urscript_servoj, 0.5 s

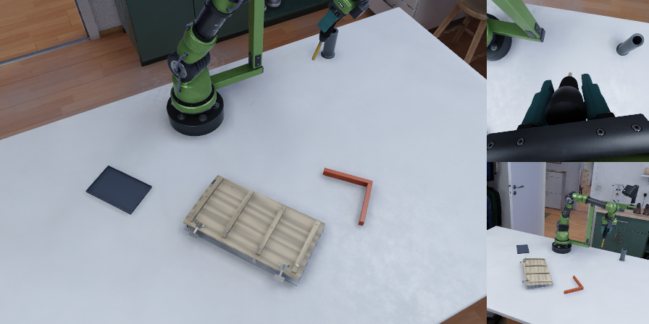R joints -29 26 49 79 -39 123 14, 104 360 287, -43 -16 -89, -36 93 1, 39. Camera 854 -260 967, -53 26 -81, 45 90 0
servoj([-0.5130, 0.4546, 0.8556, 1.3726, -0.6730, 2.1418, 0.2514])
rq_move(149)

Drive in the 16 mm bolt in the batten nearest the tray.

servoj([-0.2092, 0.3175, 0.9227, 1.5322, -0.9341, 2.2977, -0.4729])
rq_move(255)
